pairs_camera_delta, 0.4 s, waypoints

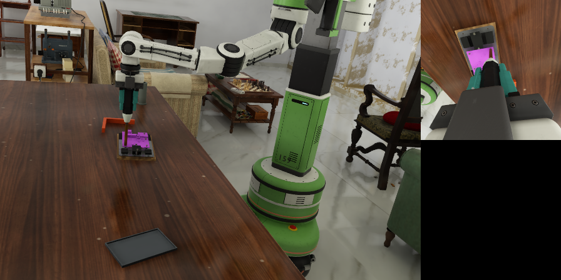R -294 -121 1465, -13 92 36, -97 -4 -24, 34. Base. Camera 629, 13 -92 -36

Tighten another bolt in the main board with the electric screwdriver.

position x=+12 y=+20 z=-49 rotation rx=+19.7 ry=+0.7 rz=+5.1 grip=-34
